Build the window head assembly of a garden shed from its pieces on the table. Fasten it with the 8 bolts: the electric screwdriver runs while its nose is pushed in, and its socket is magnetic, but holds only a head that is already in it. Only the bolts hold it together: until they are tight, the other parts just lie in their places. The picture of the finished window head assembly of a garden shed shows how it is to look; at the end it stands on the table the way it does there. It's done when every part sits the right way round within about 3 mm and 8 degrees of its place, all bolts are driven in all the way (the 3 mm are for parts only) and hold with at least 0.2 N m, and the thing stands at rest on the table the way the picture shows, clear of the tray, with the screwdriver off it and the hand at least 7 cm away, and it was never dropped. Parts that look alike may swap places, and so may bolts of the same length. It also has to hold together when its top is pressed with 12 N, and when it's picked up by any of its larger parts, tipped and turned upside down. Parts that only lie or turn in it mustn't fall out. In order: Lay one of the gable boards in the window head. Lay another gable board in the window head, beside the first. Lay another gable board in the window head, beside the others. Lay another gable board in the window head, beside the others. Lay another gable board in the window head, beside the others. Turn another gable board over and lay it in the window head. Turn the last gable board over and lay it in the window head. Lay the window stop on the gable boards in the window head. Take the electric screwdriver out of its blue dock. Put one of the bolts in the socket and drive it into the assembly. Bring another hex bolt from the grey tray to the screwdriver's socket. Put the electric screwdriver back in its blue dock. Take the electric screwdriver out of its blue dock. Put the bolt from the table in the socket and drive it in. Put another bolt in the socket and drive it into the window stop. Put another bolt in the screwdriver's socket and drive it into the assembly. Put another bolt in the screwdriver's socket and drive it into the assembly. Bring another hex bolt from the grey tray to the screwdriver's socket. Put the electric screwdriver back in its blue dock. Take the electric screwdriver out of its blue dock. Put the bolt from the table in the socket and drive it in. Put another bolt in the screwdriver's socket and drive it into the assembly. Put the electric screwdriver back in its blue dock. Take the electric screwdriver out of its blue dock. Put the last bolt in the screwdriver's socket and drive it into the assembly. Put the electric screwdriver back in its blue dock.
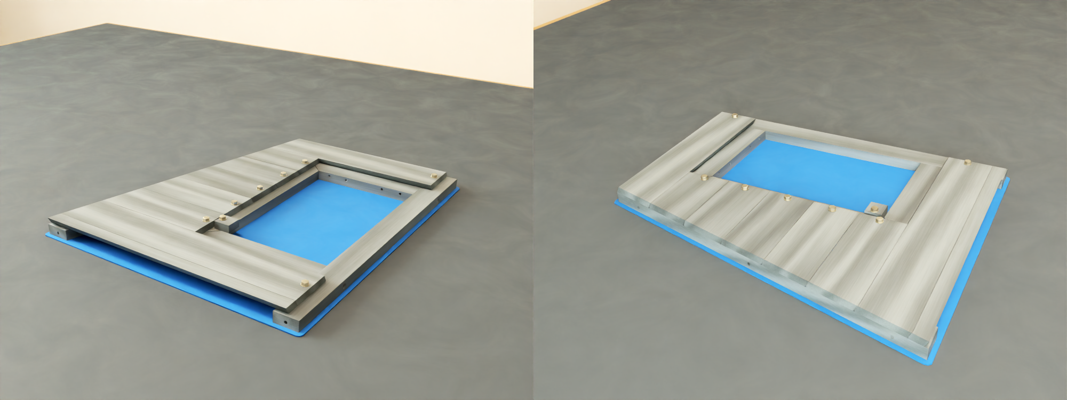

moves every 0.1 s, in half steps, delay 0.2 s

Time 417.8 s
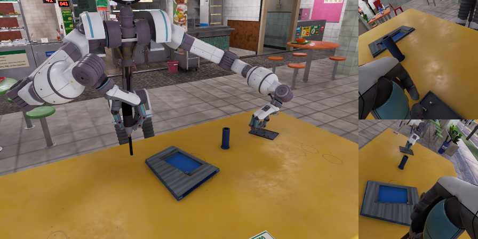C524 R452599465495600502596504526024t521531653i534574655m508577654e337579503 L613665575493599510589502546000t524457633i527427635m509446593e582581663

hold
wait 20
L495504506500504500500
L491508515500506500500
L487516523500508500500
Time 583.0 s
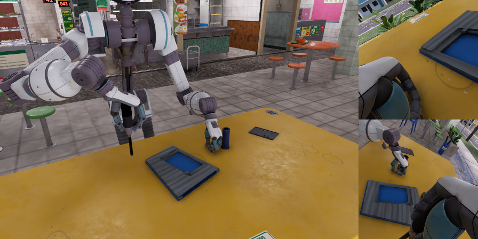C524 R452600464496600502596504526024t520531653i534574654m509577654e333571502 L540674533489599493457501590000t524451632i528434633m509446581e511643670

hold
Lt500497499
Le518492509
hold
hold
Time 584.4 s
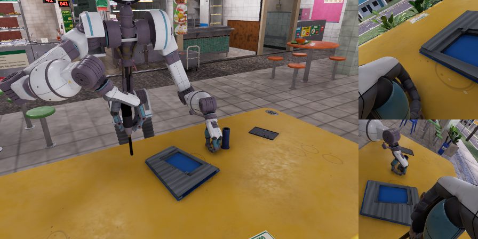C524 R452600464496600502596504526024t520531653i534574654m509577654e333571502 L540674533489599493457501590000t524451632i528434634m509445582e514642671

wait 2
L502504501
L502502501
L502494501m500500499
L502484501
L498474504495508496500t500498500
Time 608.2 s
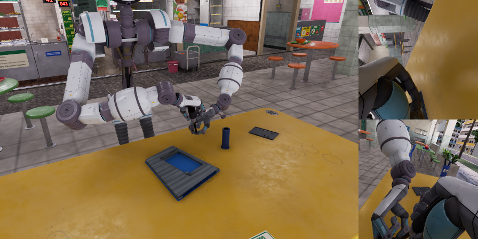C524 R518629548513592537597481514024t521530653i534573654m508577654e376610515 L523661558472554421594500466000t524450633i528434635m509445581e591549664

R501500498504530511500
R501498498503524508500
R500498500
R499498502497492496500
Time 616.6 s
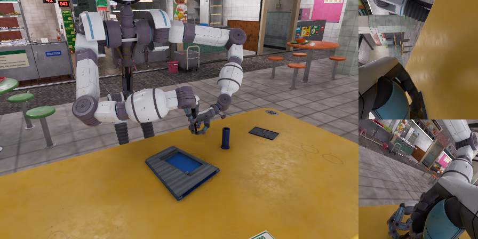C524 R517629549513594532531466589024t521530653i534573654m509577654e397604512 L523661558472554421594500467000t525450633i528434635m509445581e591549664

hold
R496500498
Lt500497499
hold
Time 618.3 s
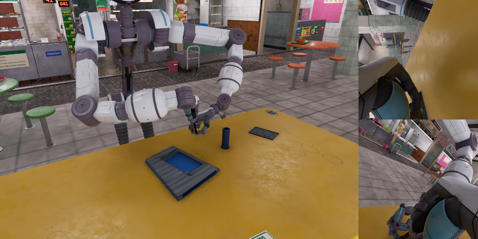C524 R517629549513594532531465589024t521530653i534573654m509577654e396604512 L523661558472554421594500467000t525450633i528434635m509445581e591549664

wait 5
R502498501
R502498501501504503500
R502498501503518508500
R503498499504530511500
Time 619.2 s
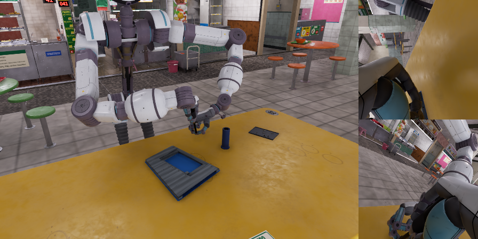C524 R517629549513594532531465588024t521530653i533573654m509577654e396604512 L523661558472554421594500467000t525450633i528434635m509445581e591549664

R503498499506534512500
R501498498506534512500
R501498498506534512500i497486495e465502499
R502498501506534510500
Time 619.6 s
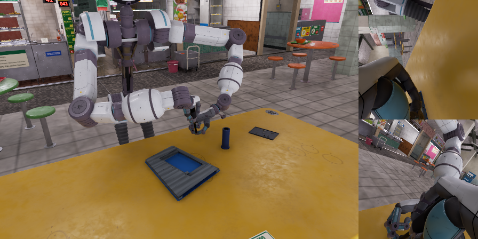C524 R517629549512594533552466578024t521530653i533573654m509577654e390605512 L523661558472554421594500466000t525450633i528434635m509445581e591549664

R502498501506534512500
R502500501506534512500
R500498500506534510500
R500500500506534510500 Lt499497498
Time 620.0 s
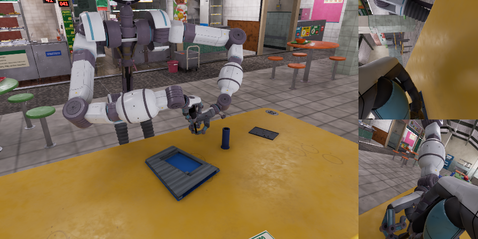C524 R518629549512593534573469560024t521530653i533573654m509577654e384606512 L523661558472554421594500466000t525450633i528434635m509445581e591549664

R500498500506534512500e472498498
R500498500506534512500
R498498499506536512500
R498500499506534512500
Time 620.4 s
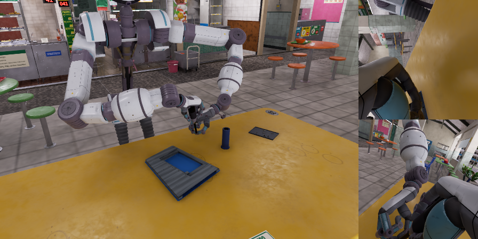C524 R518629548512593536589474538024t521530653i533573654m509577654e378606512 L523661558472554421594500467000t524450633i528435635m509445581e591549664

R500498500506534512500
R501498498506534512500
R501500498506534512500
R501498498506532512500
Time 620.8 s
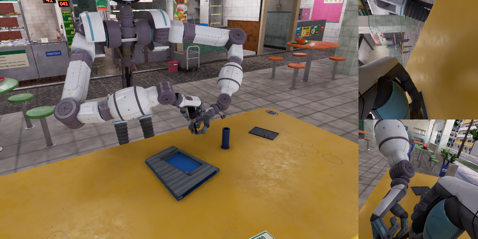C524 R518629548514592537598482509024t521530653i533573654m509577654e375607513 L523661558472554421594500467000t524450633i528435635m509445581e591549664

R500500500505526509500e498506504
R500500500502514505500
R500500500498496499500
R500498500496484494500
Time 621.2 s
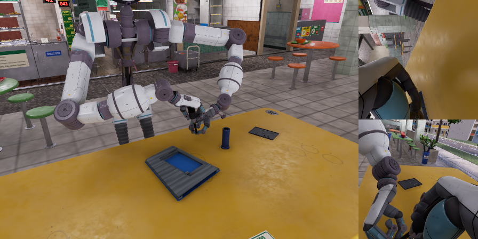C524 R518630548514591538599489490024t521530653i533573654m509577654e374609514 L523661559472554421594500467000t524450633i528435635m509445581e591549664

R500498500498488495500
hold
hold
Li500502499
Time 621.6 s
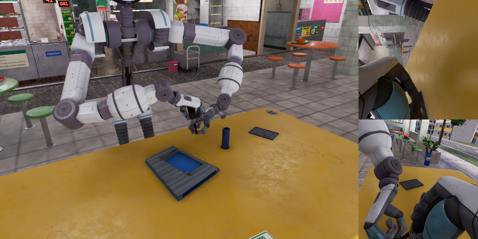C524 R518629548514592538599486498024t521530653i533573654m509577654e374608514 L523661558472554421594500467000t524450633i528435635m509445581e591549664

hold
R500498500
R498494499
R497490496
R498482495 Lt501497498
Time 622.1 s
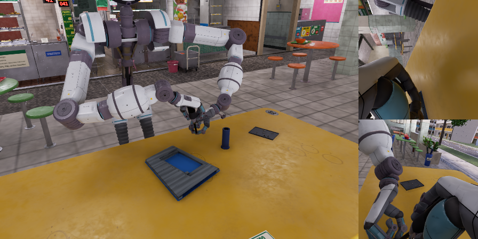C524 R518629548514592538599486498025t521530653i533573654m509577654e374608514 L523661558472554421594500467000t524450633i528435634m509445581e591549664

R498478495
R498478495t503531490
R496484494 Lt501497499
R498488495 L500502500
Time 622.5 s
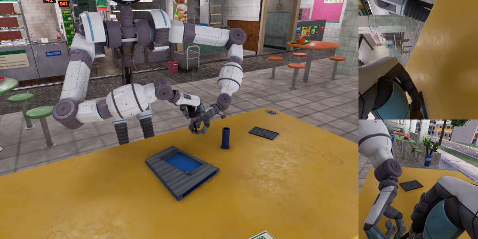C524 R518626547514592538599485498025t521530653i533573654m509577654e374606512 L523661558472554421594500467000t524450633i528436634m509445581e591549664

R500498500 L500500500
hold
hold
Ri498486495
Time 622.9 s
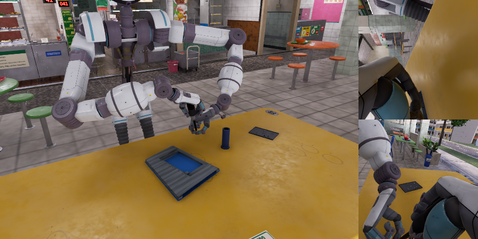C524 R518625547514591538599485498024t521530653i533573654m509577654e374606512 L523661558472554421594500467000t524449633i528436634m509445581e591549664

hold
hold
hold
hold
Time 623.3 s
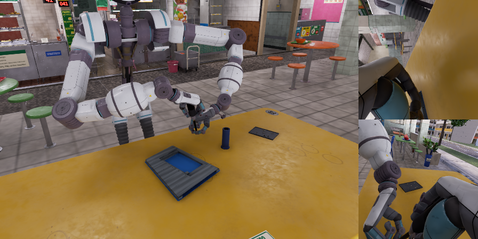C524 R518625546514591538599485498024t521530653i534573654m509577654e374606512 L523661558472554421594500467000t524449633i528436634m509445581e591549664

hold
hold
hold
hold
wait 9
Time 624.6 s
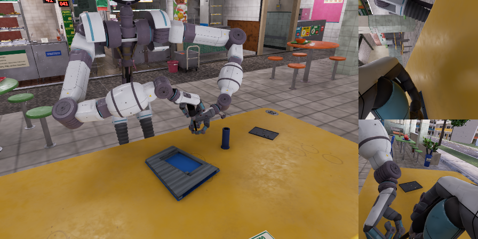C524 R518625546514591538599485498024t521530653i534573654m509577654e374606512 L523661558472554421594500467000t524449633i528436634m509445581e591549664

hold
hold
hold
hold
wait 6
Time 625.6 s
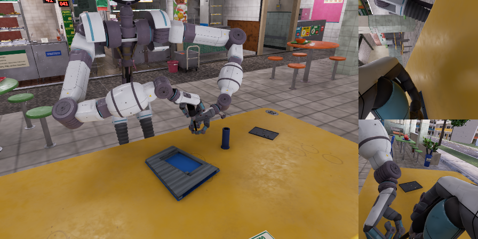C524 R518625547514591538599485498024t521530653i534573654m509577654e374606512 L523661558472554421594500467000t524449633i528436634m509445581e591549664

hold
hold
hold
hold
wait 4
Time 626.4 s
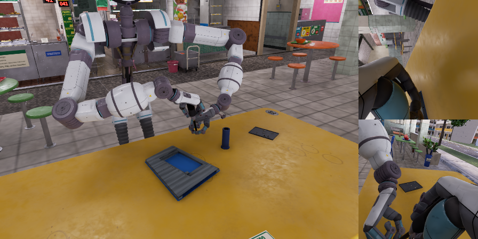C524 R518625546514591538599485498024t521530653i534573654m509577654e374606512 L523661558472554421594500467000t524449633i528436634m509445581e591549664

hold
hold
hold
hold
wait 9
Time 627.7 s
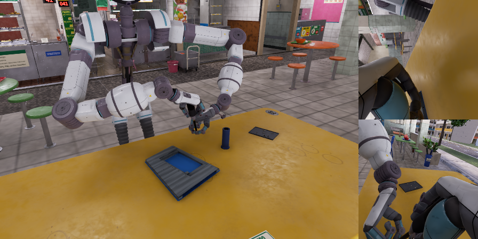C524 R518625547514591538599485498024t521530653i534573654m509577654e374606512 L523661558472554421594500467000t524449633i528436634m509445581e591549664

hold
hold
Rt504531490
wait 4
Li500502499
R498494499 Lt502492495i502507496m500500502
R499490497 Lt503485491i503513492m500500501
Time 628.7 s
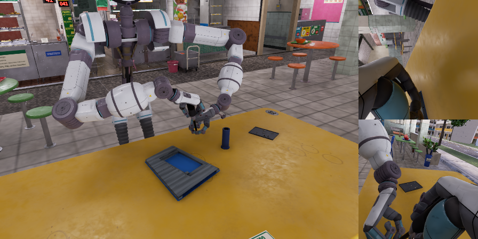C524 R518625547514591538599485498024t521530653i534573654m509577654e374606512 L523661558472554421594500467000t524449633i528436634m509445581e591549664

R495480491 Lt504481488i504517489m500499500
R489468486497500501500 Lm500499498
R473460472493504506500 L502500501502498501500m500499497
R455456455488506507500 L505500503504496502500t503487493i502511494m500500499
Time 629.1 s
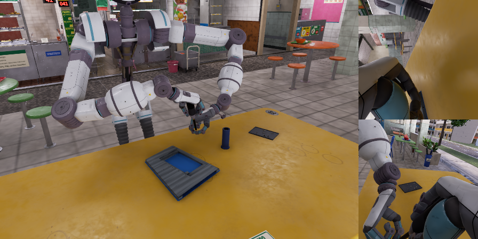C524 R516621545514592537599486498024t521530653i534573654m509577654e373604511 L523661558472554421594500467000t523449633i528436634m509444581e591549664

R440462441485508508500 L511500505507490503500m500501501
R432474437484508510500 L517500506512482508500t503488494i502510495m500501502
R431486434484506510500 L521500508515476509500t501493496i500505497m500501503
R431494434485506508500t503531490 L525500507517472510500t501496498i500503499m500500503
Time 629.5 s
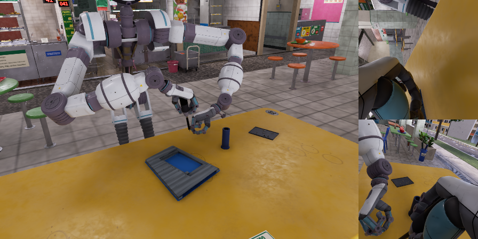C524 R504614533511596527599491493024t521530653i534573654m509577654e364596506 L525661559476558422596505474000t524448633i529437635m509445581e591549667

R431502434487506509500 L528500507517470510500i500502499m500500504
R431506434486506511500e438464495 L528500507517470510500i500503498m500500504
R433512435484508510500 L527498508518470509500
R434520438482508509500 L529498509518468509500t502494497i501504498
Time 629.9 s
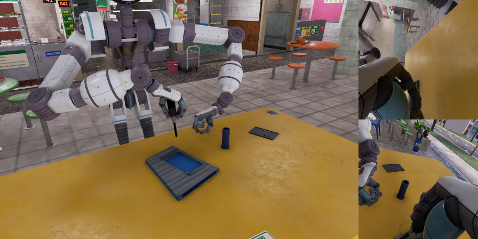C524 R487615516505599514599497488024t521530653i534573654m509577654e349589505 L533662561490568427599515500000t523448633i528436635m509445586e590547672

R445534452484506510500 L529498509518468509500t502493496i501506497
R464542470487506509500 L532496508516468508500m500500499
R481542484492504507500 L530496507514468507500i501505497
R491536496 L530498507514468507500t502494497
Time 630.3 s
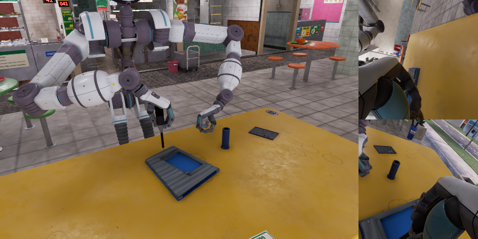C524 R477622507500600504599501484024t521530653i534573654m509577654e339586507 L539662563500576435595519523000t523448633i528436635m509445587e590545678

R498522499 L532498508515466505500t501496497i500503498m500500501
R500512500 L530498507514466504500t500502499i499497500m500500504
R500504500 L525496507512470503500t501507500i499492501m500500506
L521496503508476502500t501508500i499491501m500501505
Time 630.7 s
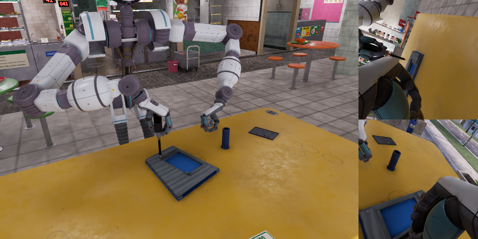C524 R476628506498600503599503483024t521530653i534573654m509577654e338588508 L546662565513584447584519551000t523449633i528435634m509446588e588543684

L517496501505480503500m500500503
L516500503505482503500i499497500
L513498501504488502500
L506498501502494501500
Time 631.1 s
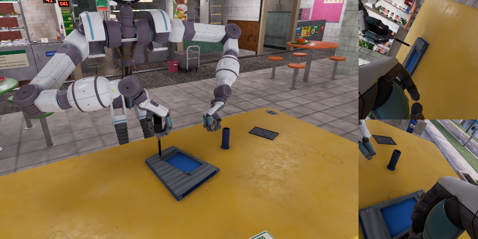C524 R476628506498600503599503483024t521530653i534573654m509577654e338588508 L550662566518586453576518563000t524456633i527427635m509446592e587544688

L505496498500496500500
L504500500500496500500
L505500503501496498500
L504498502501496498500
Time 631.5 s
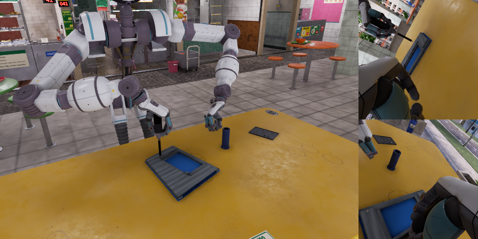C524 R476628506498600503599503483024t521530653i534573654m509577654e338588508 L551661566520587455573518566000t524456633i527427635m509446593e586545689

L503498499502496501500
L503500499502496501500e495512511
Re497494496 L503500499500496500500e493514514
L503502504502496501500
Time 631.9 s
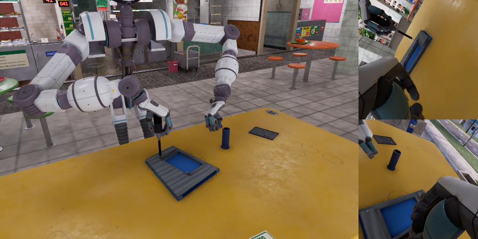C524 R476628506498600503599502483024t521530653i534573654m509577654e338589507 L552661566521588457571517568000t524456633i527427635m509446593e586546691

L513494502500494500500e490508517
L499520511504494502500
L507496499
Ri497487495 L508490497500494500500
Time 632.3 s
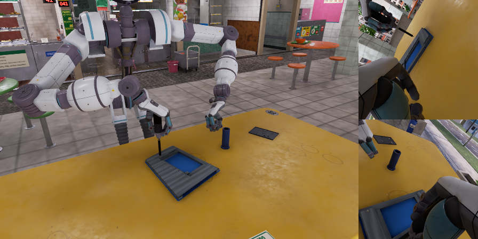C524 R476629506498600504599503483024t521530653i534573654m509577654e338589508 L552662567522588458569516571000t524456633i527427635m509446593e585549693

R499500502500500500500 L504500500502494501500
L506500501502494501500
L511498501502492501500
L514500504502488501500
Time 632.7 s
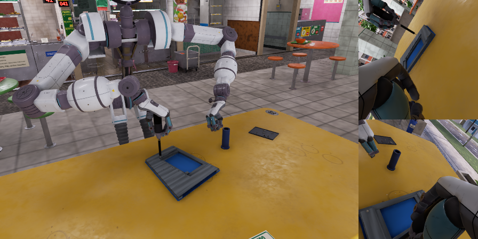C524 R476628506498600503599502483024t521530653i533574654m509577654e338588508 L554661567523589460565516574000t524456633i527427635m509446593e583550695

L515500505504486500500e491512515
L516498503504484500500e492510512
Rt502531491 L517496501504480502500
Rm498483492 L524500505505474503500
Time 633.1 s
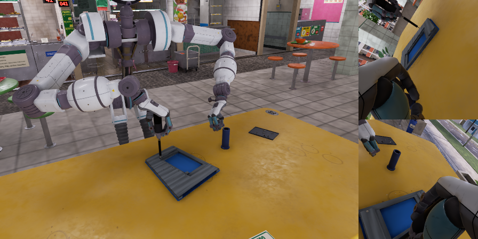C524 R476628506498600503599502483024t521530653i533574654m509577654e338588508 L557661568527590465558514580000t524456633i527427635m509446593e582552698

L533496505505466503500e482526525
Rt502531490 L537496506504464502500
L538496509504462502500
L538498509503462504500
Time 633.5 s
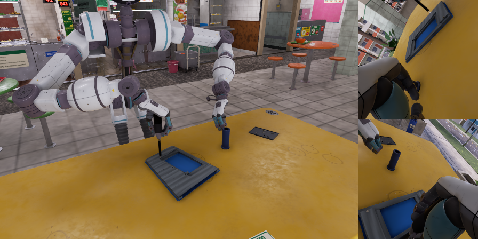C524 R476628506498600503599502483024t520530653i533574654m507577654e338587508 L564660569531592475538512592000t524456633i527427635m509446593e578556703

L540496508503462504500
L540498508501464503500
L540500510501464503500
L540500510500462504500
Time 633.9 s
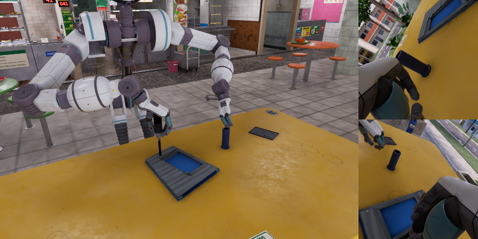C524 R476628506498600503599502483024t520530653i533574654m507577654e338588508 L574660572534593487507512599000t524456633i527427635m509446593e573565709

L540500510497462505500
L540502508496464505500
L540504508495464506500
L540504508497464507500
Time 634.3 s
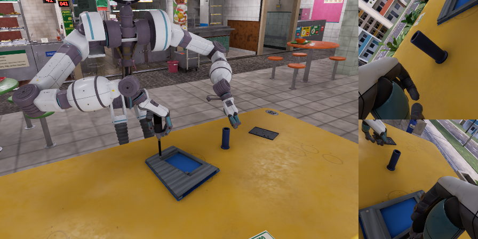C524 R476628506498600503599502483024t520530653i533574654m507577654e338588508 L582660574532595493482513597000t524456633i527427635m509446593e565577713

L540502508496464509500
R500498500 L540504508494466508500
L542506509493466510500
L541508511493466510500
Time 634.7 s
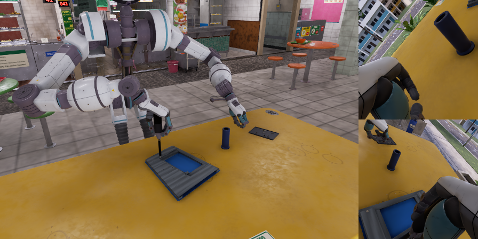C524 R476628506498600503599502483024t520530653i533574654m507577654e338588508 L591661576526596498455514588000t524456633i527427635m509446593e558588714

L543508512492466512500e477540493
L543510512492466512500
L546506511491468514500
L546506511491468514500
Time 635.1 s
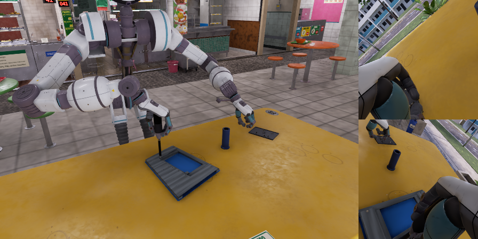C524 R476629506498600503599502483024t520530653i533574654m507577654e338588508 L601663579516599497430513571000t524456633i527427635m509446593e553596713

L545510512491468515500
L544508514491470515500
Rt502531491 L544506514492470516500e495516487
L539506512492474516500
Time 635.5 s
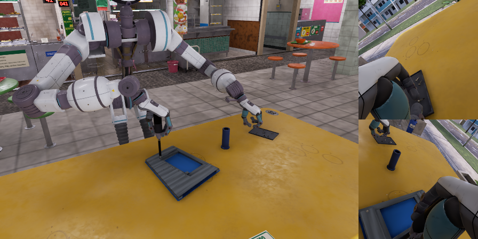C524 R476629506498600503599502483024t520530653i533574654m507577654e338588508 L610664582506600493416509554000t524456633i527427635m509446593e549603710

L532504506494480513500
L520502505497488505500
Rt502531490 L511498501499496502500
hold
